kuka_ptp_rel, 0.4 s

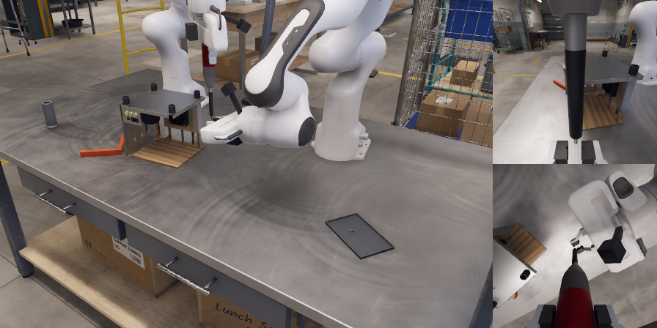R joints 88 24 -44 87 17 76 76, 458 161 1135, -1 0 -100, 55 83 -1, 34. L joints -65 23 65 147 76 64 27, 459 171 959, -1 -99 -16, -100 1 0, 12. Camera 1266 853 1408, -71 -51 -48, -58 81 0

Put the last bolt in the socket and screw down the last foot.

R: PTP_REL {A1 -0.21, A2 -0.12, A3 0.06, A4 -0.93, A5 -0.16, A6 0.96, A7 0.14}
R: GRIP(0.3)
